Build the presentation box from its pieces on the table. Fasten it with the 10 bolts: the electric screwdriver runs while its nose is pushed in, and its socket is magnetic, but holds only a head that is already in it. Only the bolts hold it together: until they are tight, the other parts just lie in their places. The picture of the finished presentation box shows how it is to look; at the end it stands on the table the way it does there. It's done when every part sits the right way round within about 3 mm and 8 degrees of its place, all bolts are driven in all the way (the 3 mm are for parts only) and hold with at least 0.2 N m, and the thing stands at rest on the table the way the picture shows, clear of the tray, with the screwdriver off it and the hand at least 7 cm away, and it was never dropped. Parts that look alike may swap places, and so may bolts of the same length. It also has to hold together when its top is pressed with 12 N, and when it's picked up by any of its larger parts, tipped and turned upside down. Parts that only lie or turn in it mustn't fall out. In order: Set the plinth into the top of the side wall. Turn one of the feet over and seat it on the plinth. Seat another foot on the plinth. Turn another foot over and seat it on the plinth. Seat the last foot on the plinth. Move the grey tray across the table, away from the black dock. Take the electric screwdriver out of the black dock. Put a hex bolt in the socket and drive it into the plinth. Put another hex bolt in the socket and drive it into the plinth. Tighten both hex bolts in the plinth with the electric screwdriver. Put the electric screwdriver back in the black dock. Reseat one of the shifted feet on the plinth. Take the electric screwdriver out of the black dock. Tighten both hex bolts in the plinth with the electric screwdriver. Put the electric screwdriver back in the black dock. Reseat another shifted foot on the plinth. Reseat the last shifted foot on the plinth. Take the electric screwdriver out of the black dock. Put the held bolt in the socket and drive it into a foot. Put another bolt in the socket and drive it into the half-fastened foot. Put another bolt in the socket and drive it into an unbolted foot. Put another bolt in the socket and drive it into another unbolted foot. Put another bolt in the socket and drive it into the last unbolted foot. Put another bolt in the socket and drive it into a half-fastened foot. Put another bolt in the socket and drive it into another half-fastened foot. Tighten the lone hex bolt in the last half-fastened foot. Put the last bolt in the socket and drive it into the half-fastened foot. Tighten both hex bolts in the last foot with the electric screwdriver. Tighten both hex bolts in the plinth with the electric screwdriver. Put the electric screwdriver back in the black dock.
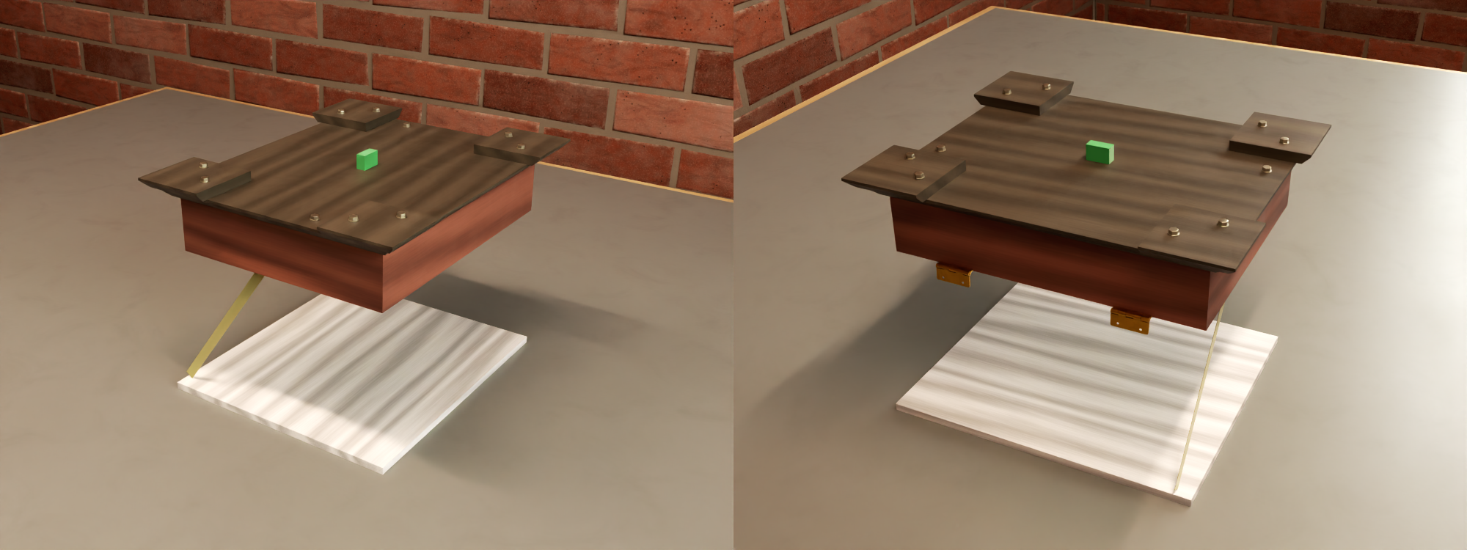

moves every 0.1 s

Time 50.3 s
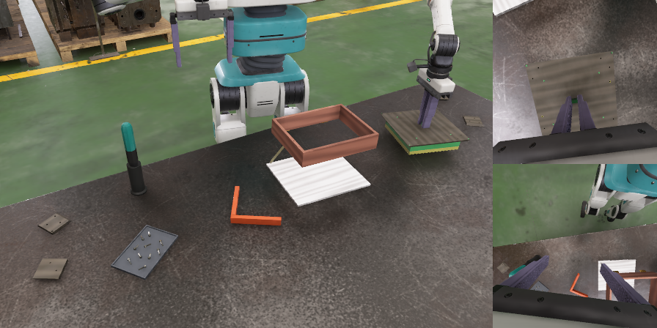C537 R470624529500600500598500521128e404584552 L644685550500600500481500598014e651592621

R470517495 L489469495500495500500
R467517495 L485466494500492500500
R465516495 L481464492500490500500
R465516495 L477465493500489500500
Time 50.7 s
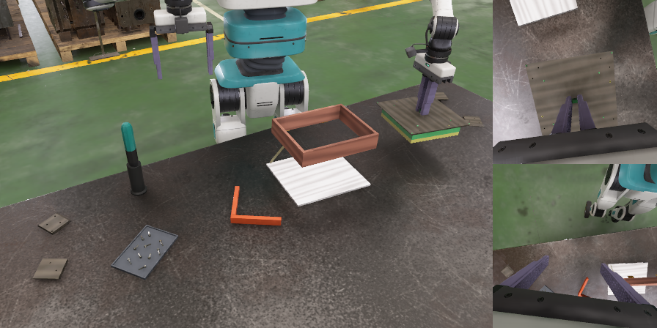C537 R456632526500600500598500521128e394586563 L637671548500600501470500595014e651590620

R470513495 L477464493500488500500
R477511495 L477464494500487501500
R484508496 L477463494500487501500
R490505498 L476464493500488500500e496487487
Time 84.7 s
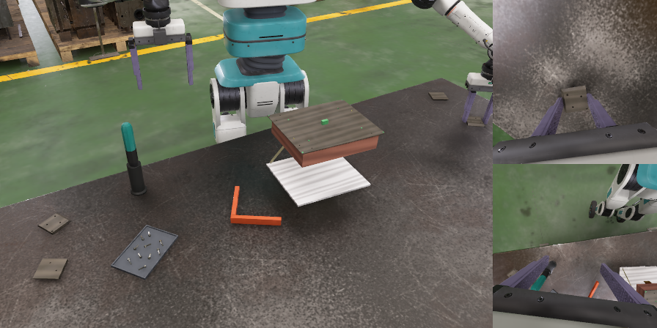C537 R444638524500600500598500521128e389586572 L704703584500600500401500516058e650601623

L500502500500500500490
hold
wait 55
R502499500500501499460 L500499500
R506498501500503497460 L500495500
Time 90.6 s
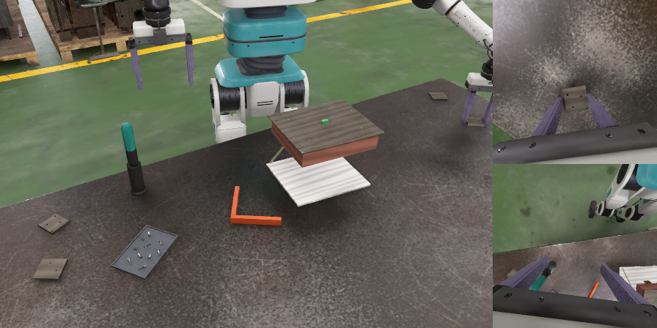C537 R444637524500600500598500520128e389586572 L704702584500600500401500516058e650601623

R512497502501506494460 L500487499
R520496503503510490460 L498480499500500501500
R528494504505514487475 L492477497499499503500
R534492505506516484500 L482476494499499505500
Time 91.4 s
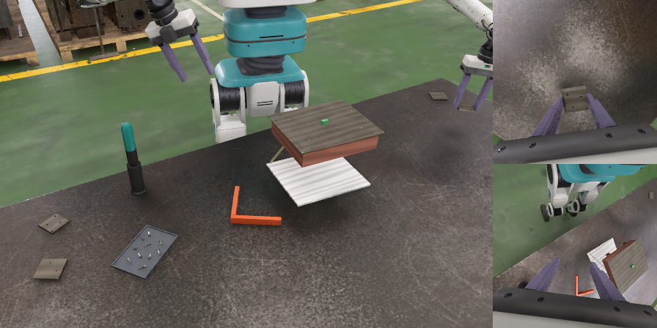C537 R469631527540591509590463476076e388587572 L686685579485599497402485513058e652591636

R535489503513516483500 L454479488498497513500
R534489503513515484500 L455480488498497513500
R534489504515515484500 L455480487498497514500
R535488505516514484500 L453480486498497514500
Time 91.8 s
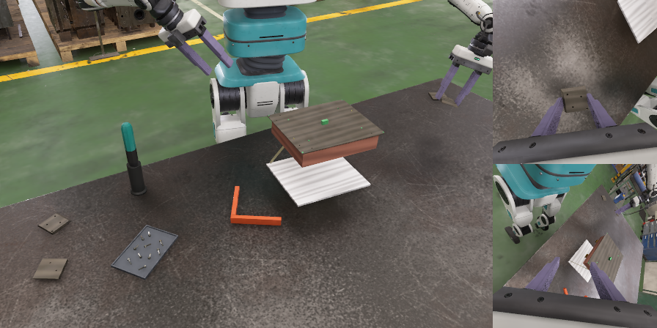C537 R484626529564576514569451447076e389589572 L666676574467594493406467509058e652589640

R536488505516513484500 L453479485499497513500
R536487504517512484500 L454478485499498513500
R536486504518511485500 L454478484498498513500
R535487504519510485500 L453479486499497513500
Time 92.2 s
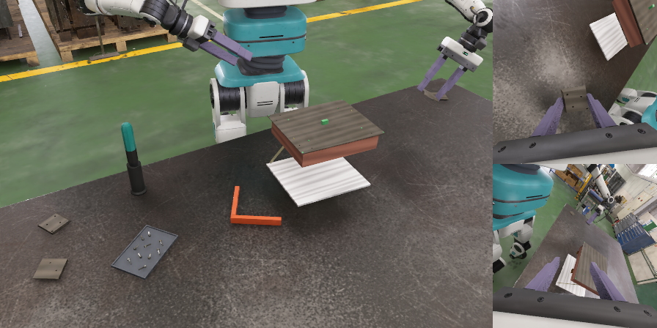C537 R500621531582554518546455423076e390591570 L646666567450586489414450507058e652589641

R535488505520508485500 L452478487499497513500
R534488505520507485500 L452477487499498513500
R533488505521506485500 L453477487499498513500
R532488505521505486500e509513489 L453478486499498513500
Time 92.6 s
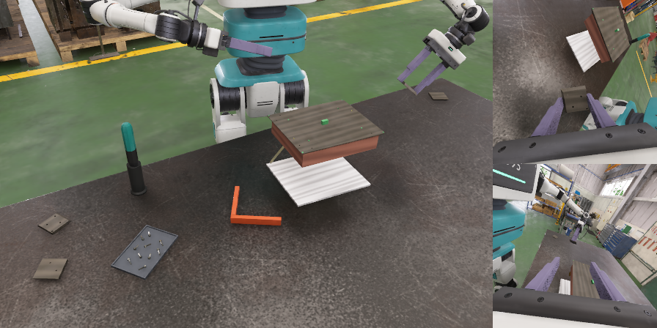C537 R515615533594528521528474408076e393597566 L625656561435575486424435504058e652588642

R530488504520504487500 L454478487499498513500
R527489504518503488500 L454477487499498513500
R520492504515502490500 L454477487499498513500e501497494
R513495502510501493500 L455478487500498513500
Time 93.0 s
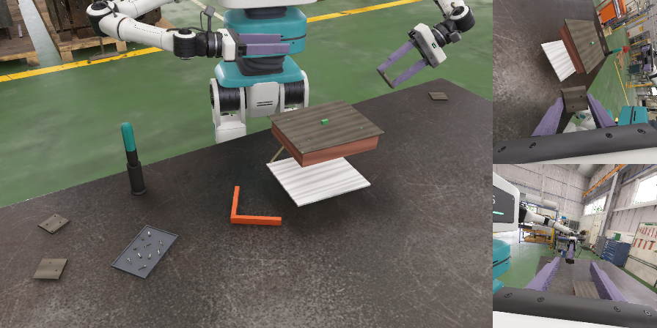C537 R527611535598505521521497402076e398603561 L604646555422561484438422503058e652589640

R507498501505500496500 L455478486500498513500
L455477487499498513500
L455476488499498512500e500500488
L454477488500499512500
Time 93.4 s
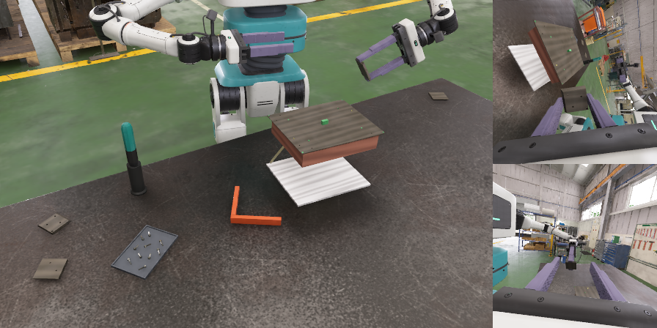C537 R529610535598500521521501402076e399605561 L584636550413545481454411501058e652589635

L455478488500499513500
L456478488500499513500e500503483
L457476488500499513500
L456473488499499513500
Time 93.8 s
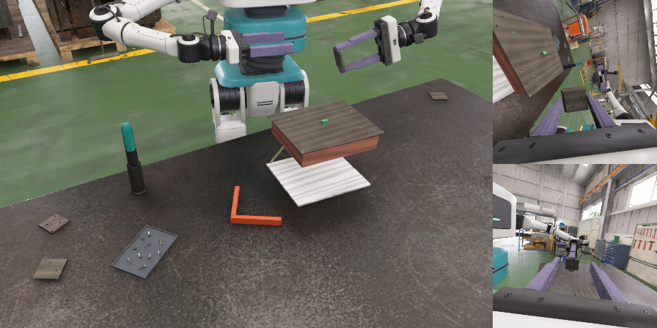C537 R529611535598500521521501402076e399606561 L564626544406527481472404501058e652591626

L455474488500499513500
L455474487500499512500e495506473
L457477488500499512500
L463481490500499511500
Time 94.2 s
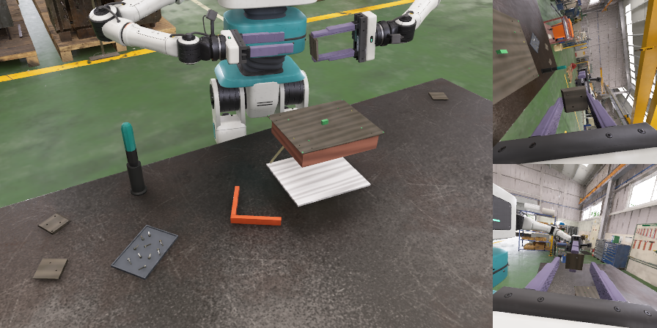C537 R529610535598500521521500402076e399606561 L544615539402509480490400500058e650594615

L472485493500499509500
L482491496500499506500
L490495499
L496498500500500501500
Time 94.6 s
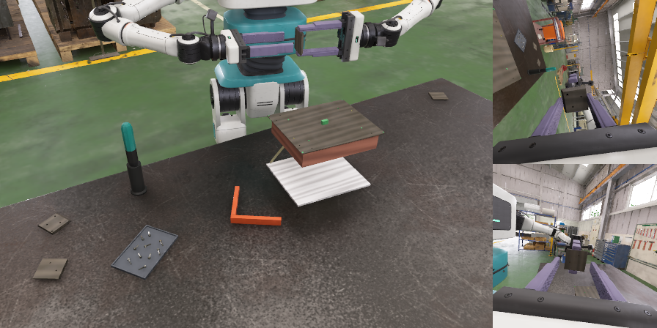C537 R529610535598500521521500402076e399606561 L535610537402500479500400500058e647598609

hold
hold
hold
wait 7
R501500500
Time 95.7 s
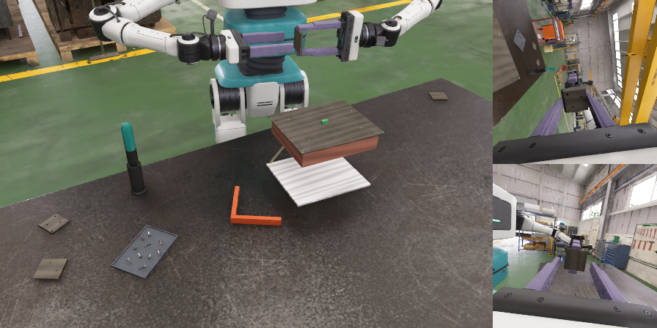C537 R529610535598500521521500402076e399606561 L535610537402500479500400500058e647598609

R502500500
R505500500
R507499500501500500500
R509499501
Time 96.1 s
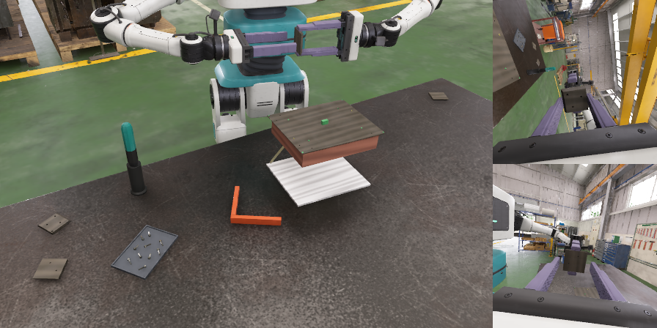C537 R531610535598500521521501402076e400606559 L535610537402500479500400500058e647598609

R510500502
R509500502501499500500
R507500501
R506500501
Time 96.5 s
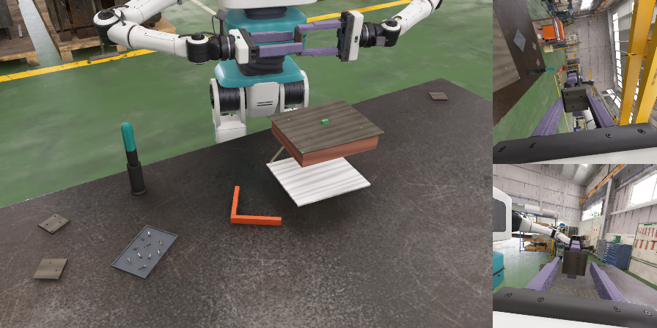C537 R535610536597500522522502403076e403607557 L535610537402500479500400500058e647598609

R505501501
hold
R501500500
R500500500500500500460
R500500500500500500460
R500500500500500500460
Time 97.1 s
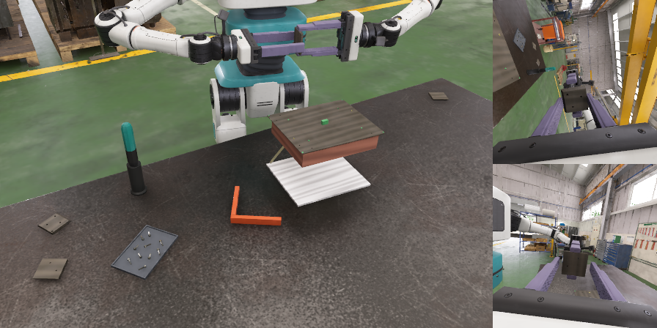C537 R536610536597500522522502403076e404608556 L535610537402500479500400500058e647598609

hold
R500500500500500500460
R500500499500501500490
R500500499500501500490
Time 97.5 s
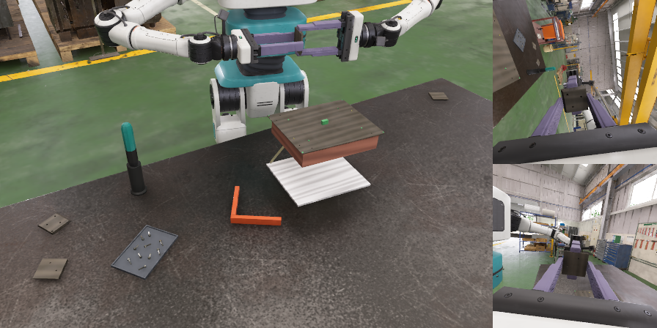C537 R536610536598500522522502402059e404608556 L535610537402500480500400500058e647598609

R500500499500500500490
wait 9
L500500500500500500520
hold
hold
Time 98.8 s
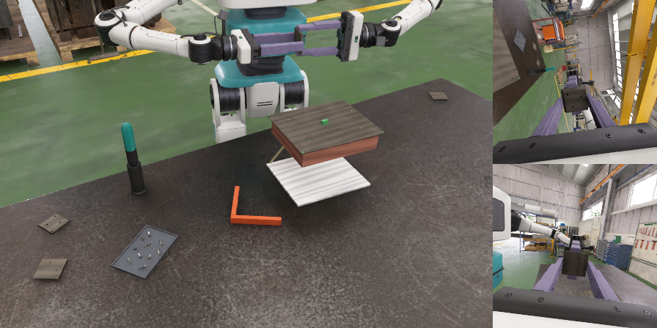C537 R536610536597500523523502403059e404608556 L535610537402500479500400500058e647598609

hold
L500500500
hold
L501500500
R497500500 L504500500
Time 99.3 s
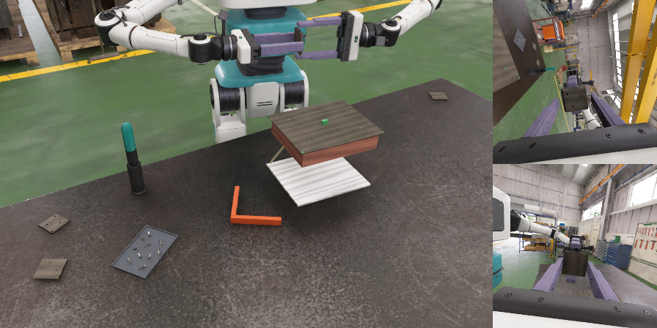C537 R536610536598500522522502403059e404608556 L535610537402500479500400500078e647598609

R493499499 L507501501
R488499498 L512500503
R483500497500500501500 L518500504
R480502496499500503500 L521502505500500497500
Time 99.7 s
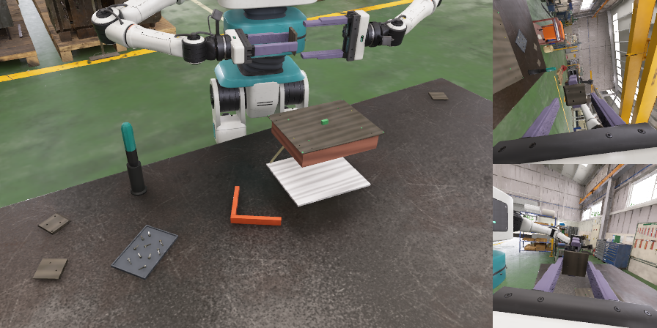C537 R531610535598501522522502402059e401607559 L540610538402500479500400500078e649597613

R479505496498500506500 L521505506501500494500
R479509496497500512500 L520508506503500488500
R481512497497500517500e490474504 L518511506504501483500
R482514498495499522500 L517515505505501479500e502476506
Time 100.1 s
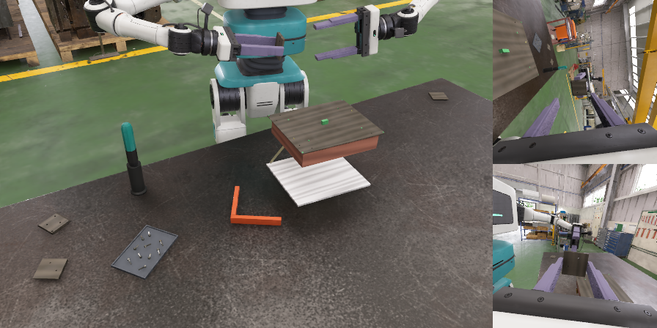C537 R522614533596518521521502402059e396598562 L549614541404518479483402496078e651591619

R482516498494499524500e497476499 L518518504505500476500
R481518497494500525500 L518519505505500475500e500477499
R481518496495501525500e503485495 L518519505506500475500
R480515496494500526500 L519517505506500474500
